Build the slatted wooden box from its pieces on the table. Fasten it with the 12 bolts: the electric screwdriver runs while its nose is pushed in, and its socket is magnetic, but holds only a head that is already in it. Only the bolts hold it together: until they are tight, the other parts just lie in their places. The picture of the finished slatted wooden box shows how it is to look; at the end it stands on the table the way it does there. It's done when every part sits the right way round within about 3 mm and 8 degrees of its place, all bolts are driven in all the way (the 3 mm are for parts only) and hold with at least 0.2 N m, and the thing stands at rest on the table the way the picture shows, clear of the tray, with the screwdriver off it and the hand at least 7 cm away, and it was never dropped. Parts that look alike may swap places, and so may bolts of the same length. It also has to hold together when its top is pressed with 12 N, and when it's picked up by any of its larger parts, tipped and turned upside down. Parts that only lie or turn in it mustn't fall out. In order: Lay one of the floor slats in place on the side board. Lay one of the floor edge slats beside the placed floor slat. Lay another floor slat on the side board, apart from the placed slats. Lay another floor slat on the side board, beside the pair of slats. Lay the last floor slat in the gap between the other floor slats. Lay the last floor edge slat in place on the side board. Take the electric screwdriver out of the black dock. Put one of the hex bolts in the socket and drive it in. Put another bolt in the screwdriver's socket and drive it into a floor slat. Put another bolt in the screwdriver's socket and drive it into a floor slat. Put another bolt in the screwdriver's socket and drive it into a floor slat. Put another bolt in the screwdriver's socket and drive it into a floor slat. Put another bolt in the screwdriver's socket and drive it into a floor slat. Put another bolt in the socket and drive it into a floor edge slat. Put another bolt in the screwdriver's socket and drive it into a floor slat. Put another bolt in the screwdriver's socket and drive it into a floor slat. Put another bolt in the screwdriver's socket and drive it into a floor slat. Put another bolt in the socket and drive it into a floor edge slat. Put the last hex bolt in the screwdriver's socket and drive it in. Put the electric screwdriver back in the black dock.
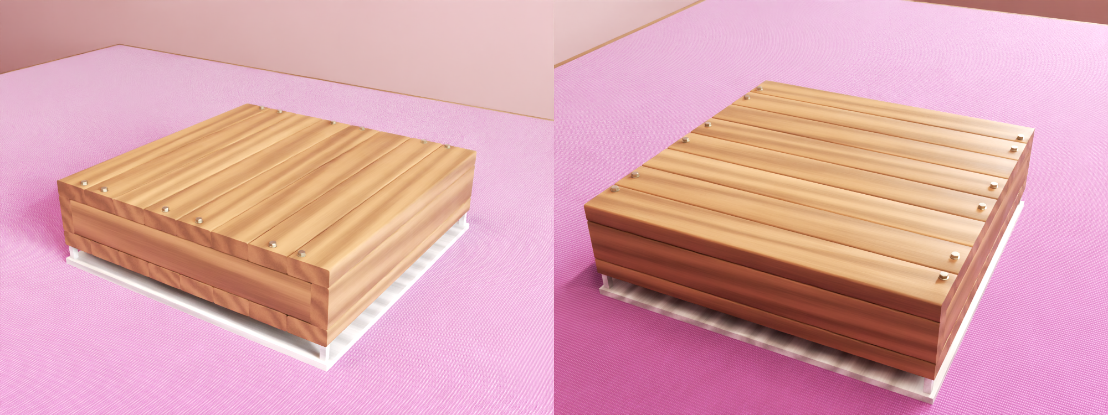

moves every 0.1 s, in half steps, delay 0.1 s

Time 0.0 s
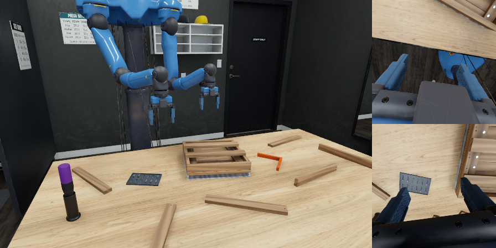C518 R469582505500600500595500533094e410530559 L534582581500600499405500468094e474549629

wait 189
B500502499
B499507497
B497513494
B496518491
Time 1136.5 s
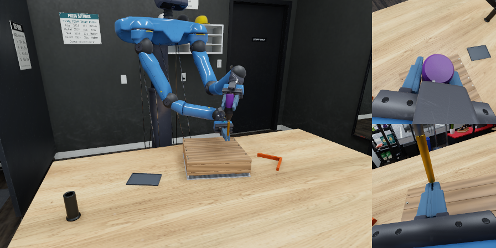C518 R550602501507527404400500493002e473571588 L547562496468564430409500541041e541554607

hold
hold
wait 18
L499498502499504502500
L496498502499510502500
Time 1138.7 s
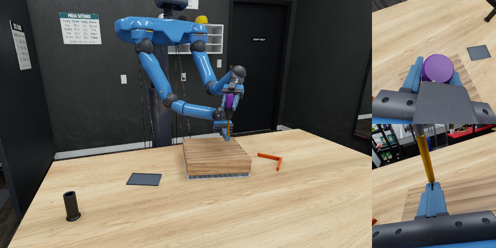C518 R549602501507527404400500493002e473571588 L547562496466563430410500543041e541554607

L496498502500514500500
L495496503499516502500
L497496503499512502500
hold
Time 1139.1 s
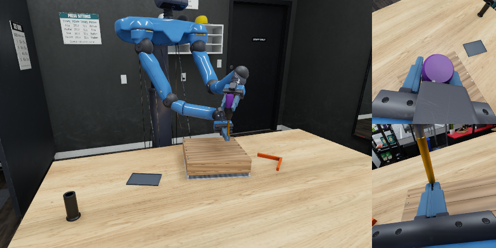C518 R550602501507526404400500493002e473571588 L546563496460563434414500552041e543552606

hold
hold
hold
L499496502
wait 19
R500500500500500500514
R500500500500500500510
hold
hold
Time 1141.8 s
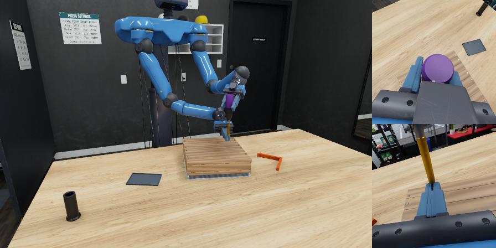C518 R550602501507526404400500493004e473571588 L546563496460563434414500552041e543551606

hold
hold
R499498502 L500496503
R499498507 L500490503
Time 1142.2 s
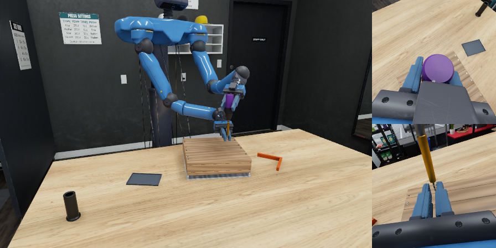C518 R550602501507526404400500493012e473571588 L546562496460563433414500552041e543551606

R497498516 L503486500500498500500
R494500521 L513486493500492500500
R485502519 L527492486501484498500
R472502509 L543506478501472498500
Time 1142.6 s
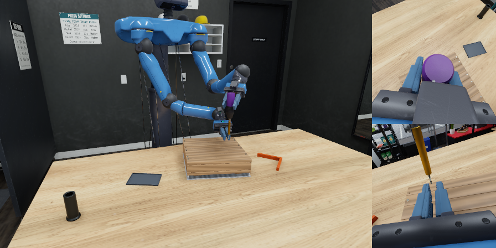C518 R548602505507527404400500493012e470572590 L549560494464563431411500546041e543550605

R462500493 L557524471500462500500
R458500479 L569540465500454500500
R460498473 L573548464500452500500
R471498479 L568548467500458500500
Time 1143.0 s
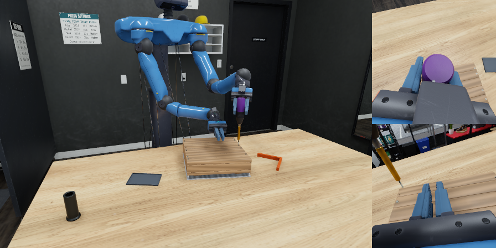C518 R540602501507527404400500492012e463575590 L564568487487564424401499516041e544549604

R482500488 L553542476500468500500
R494498495 L533532485498478499500
L518524494498488499500
L507516498
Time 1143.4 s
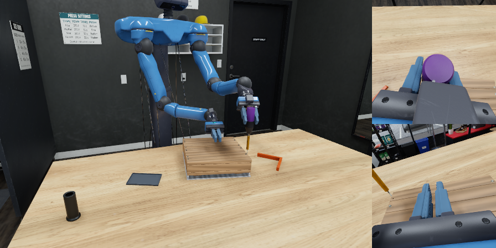C518 R538602499507527404400500492012e462576590 L572577482501563422400499499041e544548602

L503506500500498500500
L499500502
hold
hold
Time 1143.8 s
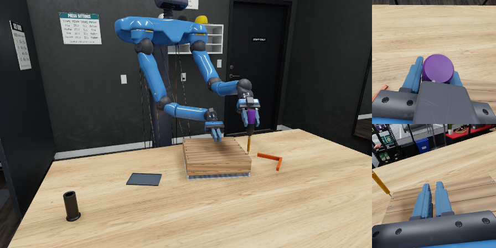C518 R538602499507526404400500493012e462576590 L572578482501563422400499498041e544547602

hold
hold
hold
hold
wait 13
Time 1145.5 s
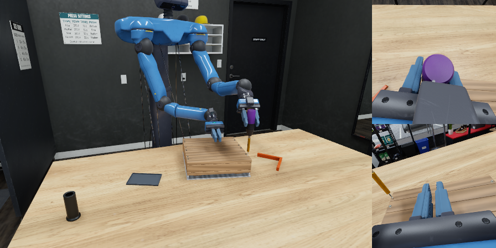C518 R538602499507526404400500493012e462576590 L572578482501563422400499498041e544547602

hold
hold
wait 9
L502498501
L502502501
